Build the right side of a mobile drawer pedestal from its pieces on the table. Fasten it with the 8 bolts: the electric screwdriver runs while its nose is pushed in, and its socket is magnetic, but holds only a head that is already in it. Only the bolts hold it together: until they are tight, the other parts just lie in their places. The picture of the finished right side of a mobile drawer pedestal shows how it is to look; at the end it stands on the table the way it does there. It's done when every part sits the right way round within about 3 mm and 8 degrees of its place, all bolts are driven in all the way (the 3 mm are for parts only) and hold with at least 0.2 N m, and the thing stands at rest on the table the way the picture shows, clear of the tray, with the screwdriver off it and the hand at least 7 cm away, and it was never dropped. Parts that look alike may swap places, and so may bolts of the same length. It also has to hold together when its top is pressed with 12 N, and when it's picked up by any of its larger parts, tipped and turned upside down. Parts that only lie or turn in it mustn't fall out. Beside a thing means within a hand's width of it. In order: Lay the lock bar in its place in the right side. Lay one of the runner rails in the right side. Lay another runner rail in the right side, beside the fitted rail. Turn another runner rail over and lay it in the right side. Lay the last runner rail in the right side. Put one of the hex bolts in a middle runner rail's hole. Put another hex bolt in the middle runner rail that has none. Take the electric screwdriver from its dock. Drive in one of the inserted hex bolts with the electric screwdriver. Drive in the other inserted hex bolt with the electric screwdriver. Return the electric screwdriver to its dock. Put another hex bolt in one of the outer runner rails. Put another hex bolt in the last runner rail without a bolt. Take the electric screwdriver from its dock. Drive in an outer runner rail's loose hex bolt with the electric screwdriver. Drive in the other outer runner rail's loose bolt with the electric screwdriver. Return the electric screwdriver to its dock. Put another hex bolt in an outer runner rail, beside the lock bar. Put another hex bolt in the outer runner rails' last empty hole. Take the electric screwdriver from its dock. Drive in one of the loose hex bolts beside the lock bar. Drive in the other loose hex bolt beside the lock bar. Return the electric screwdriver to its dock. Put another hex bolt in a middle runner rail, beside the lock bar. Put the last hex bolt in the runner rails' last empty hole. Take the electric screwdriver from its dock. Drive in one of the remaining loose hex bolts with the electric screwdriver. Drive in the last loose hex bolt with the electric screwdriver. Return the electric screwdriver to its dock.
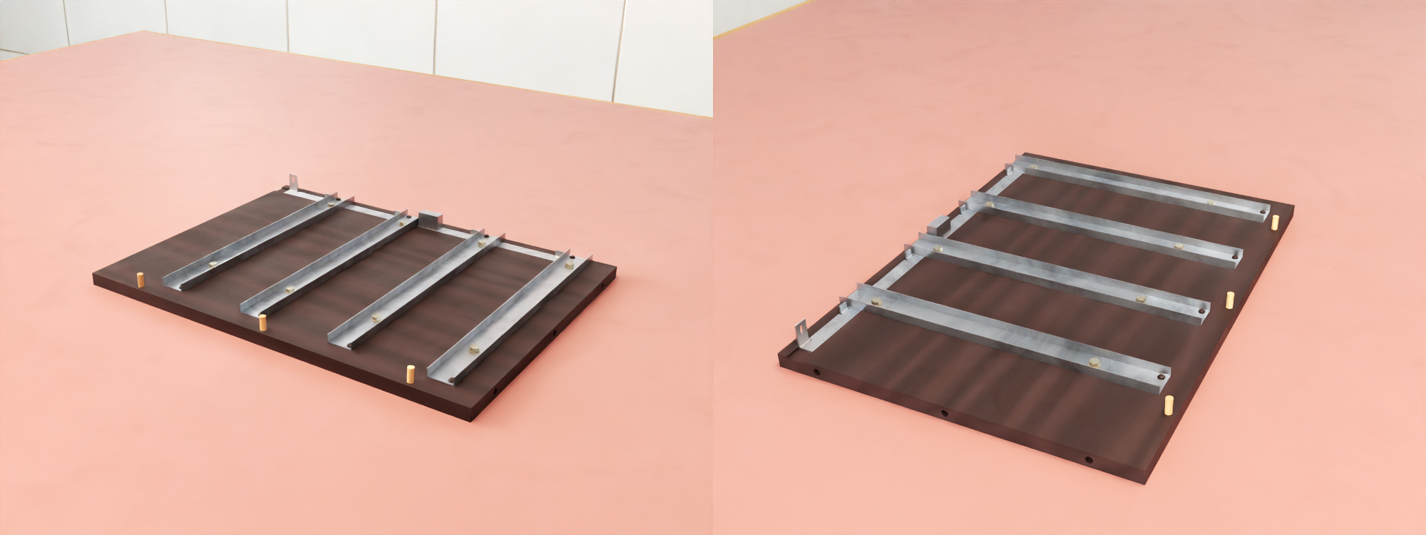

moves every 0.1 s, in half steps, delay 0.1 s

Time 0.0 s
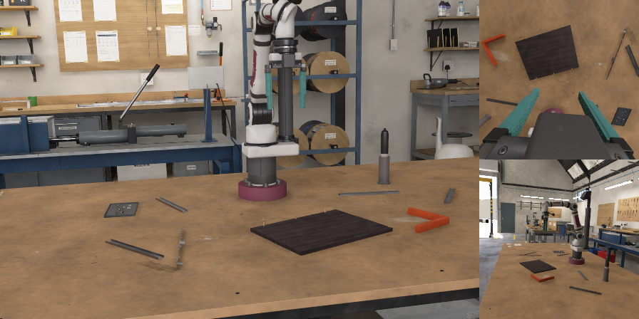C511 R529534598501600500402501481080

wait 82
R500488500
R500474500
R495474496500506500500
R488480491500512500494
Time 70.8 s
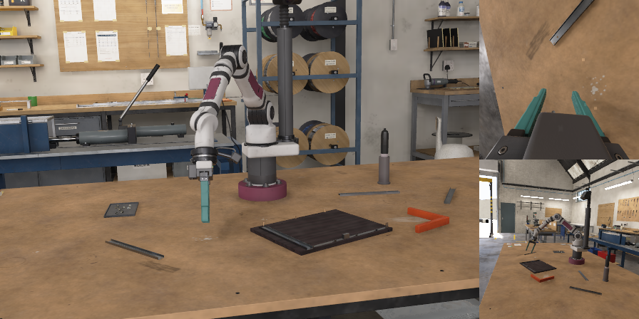C511 R472600556499594466491534594052

R410508490507460526500
R409510492509458527504
R404514494509458529500
R401516495509460527503
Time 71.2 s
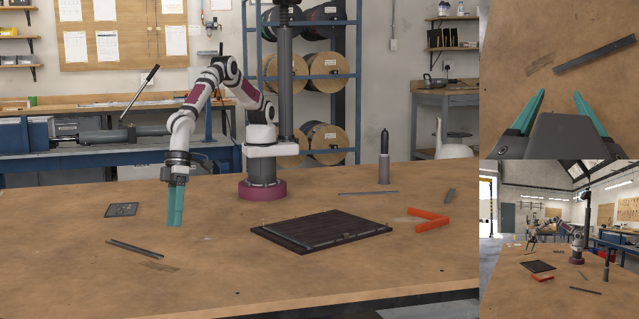C511 R451601553490595469456524587059

R399516497509460527500
R407520497508462524500
R423526499508470518500
R449530500506480513500
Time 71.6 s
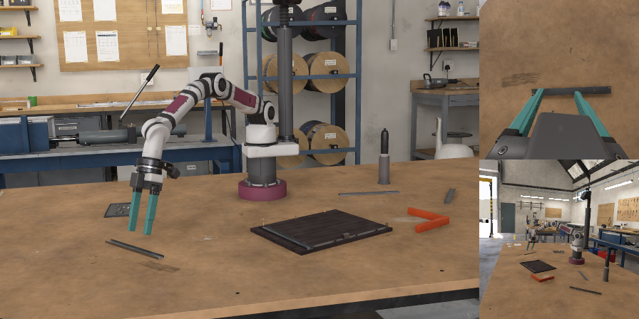C511 R430604552482594471429508570062

R475528497
R493520497499498504505
hold
hold
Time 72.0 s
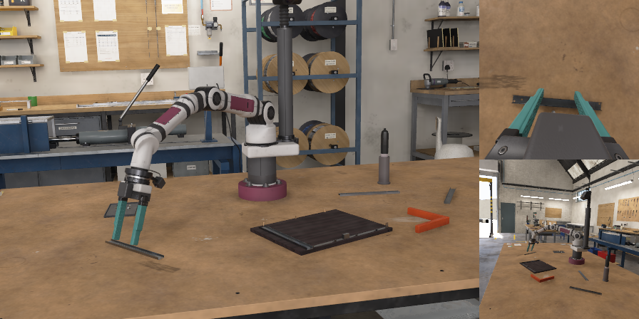C511 R423610552479594472423501563062

R501502498500500500497
hold
hold
hold
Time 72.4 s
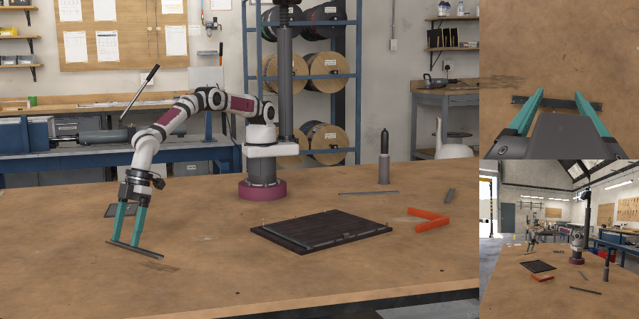C511 R423610552479594472423501563064

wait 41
R502504501
R502512501
R502518501
R503520503
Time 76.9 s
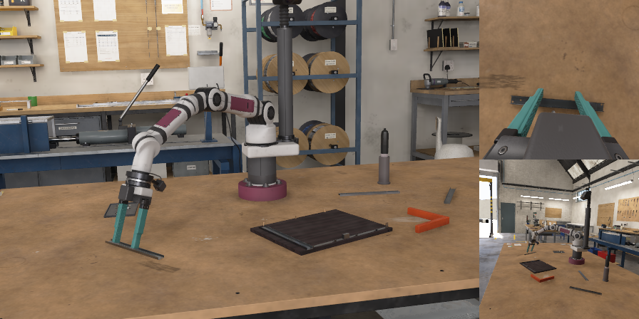C511 R423612552479594472423501563064

R507516509
R515510518
R523504525
R527502531503500499500
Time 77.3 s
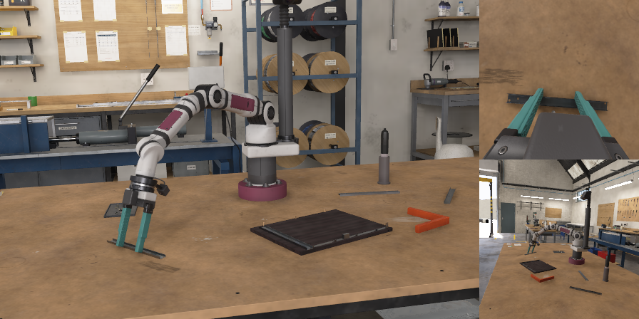C511 R425615555478593471423501563064

R528500534
R528500534
R527500531
R527502531
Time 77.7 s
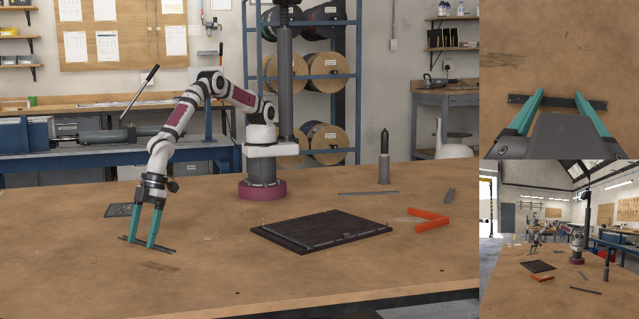C511 R431615562478593472423501563064

R523502525
R515500518
R508502512
hold
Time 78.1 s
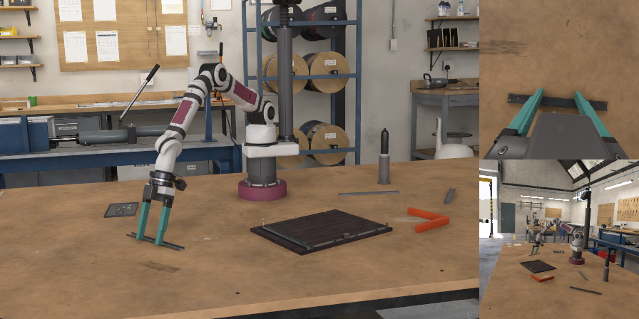C511 R435615567478594472423501564064

hold
R502500501
hold
hold
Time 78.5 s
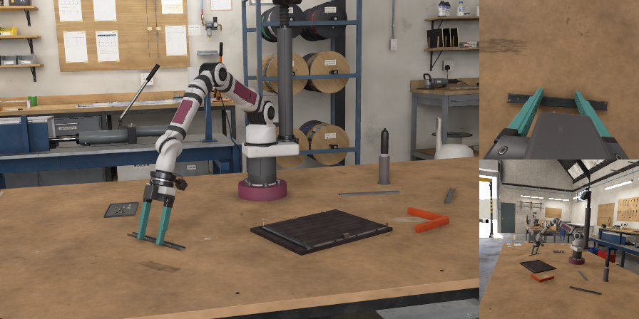C511 R435615567479594473423501564064

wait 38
R500492500
R498478499500500500503
R500470500499506497500
R502464501500514496494
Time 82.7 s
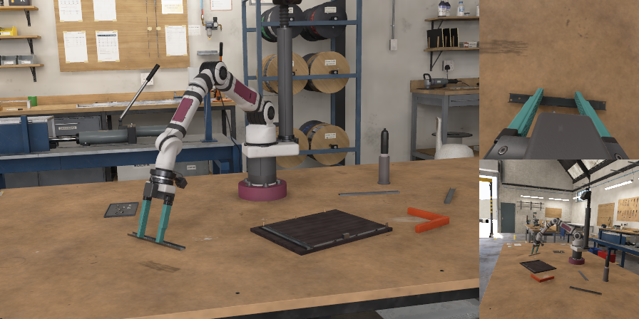C511 R435612567479594473423501564066

R502472501500526489500
R501486503499538485487
R503496503498546482500
R504500506499550480496
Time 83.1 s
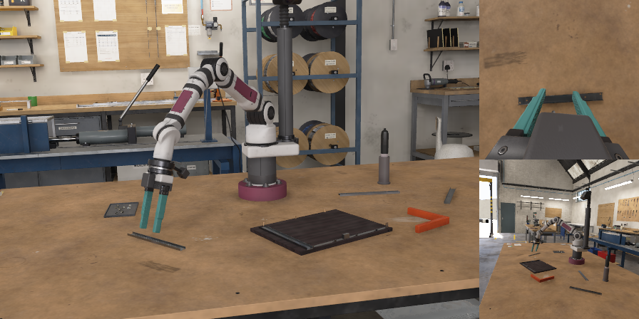C511 R436607568481595476437507577054

R504500506501552481500
R504500506502552484495
R503500503501550485500
R503500503503550486496
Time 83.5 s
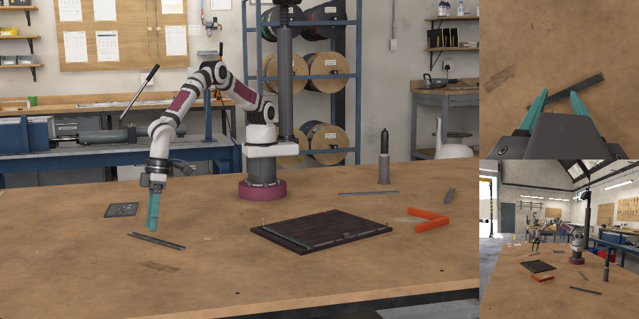C511 R437607570487598484477513596045

R503500503503552486500
R503500503503552486496
R502500505505552487500
R504498506506552489496
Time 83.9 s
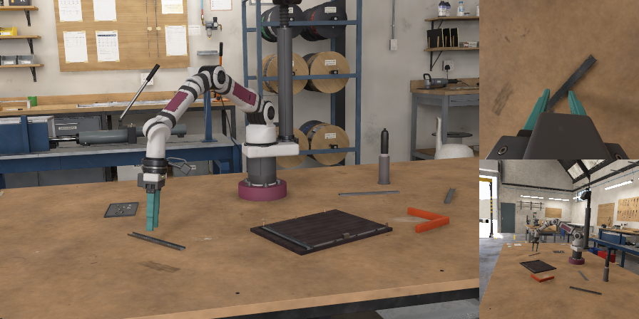C511 R438607571492599491518511598037

R505500504506552489500
R505502504506550489500
R502508505505542493500
R500514504504532495500
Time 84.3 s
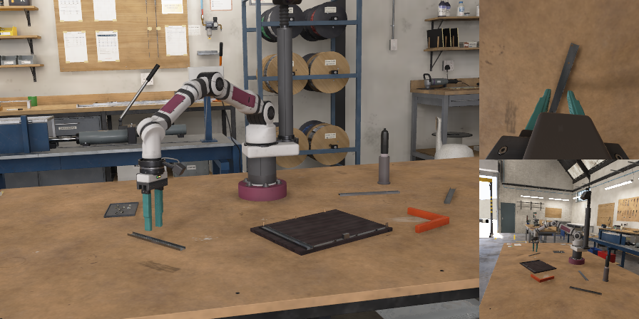C511 R439607572497600497551504586033

R501520503503518497500
R500522500503506499503
R500516500
R500506500
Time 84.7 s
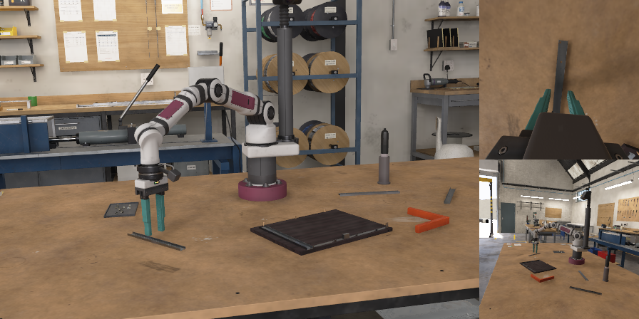C511 R439612573500600501564500577035

R500502500497500501495
hold
R500500500500500500500
hold
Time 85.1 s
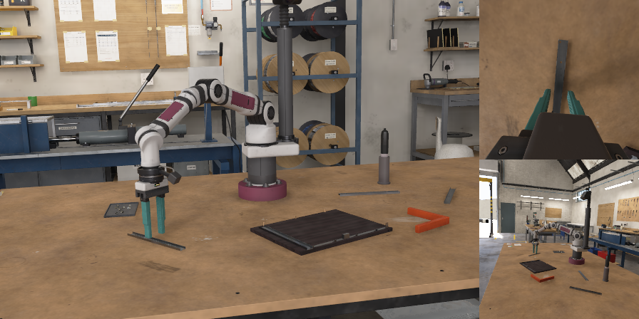C511 R439612573499600499564501577031

hold
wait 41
R500502500
R498506499
R499510497
